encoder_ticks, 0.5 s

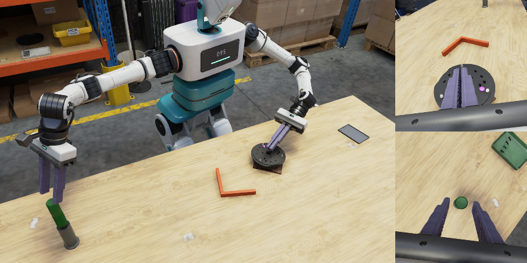R joints 120 85 -92 61 -117 99 -139, 355 -779 247, 11 -35 -93, -95 -31 0, 48. L joints 47 43 -60 100 -73 43 -54, 479 0 78, 13 -89 -44, -99 -14 -1, 3. Torso joints 276. Base. Camera 1021 -776 927, -61 46 -65, 60 80 0
3414,3016,999,2743,712,3178,464,48,2584,2539,1364,3187,1213,2543,1434,3,276,0,0,2048

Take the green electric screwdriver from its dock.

3306,3073,950,2794,778,3044,518,48,2584,2539,1364,3187,1213,2543,1434,7,276,0,0,2048
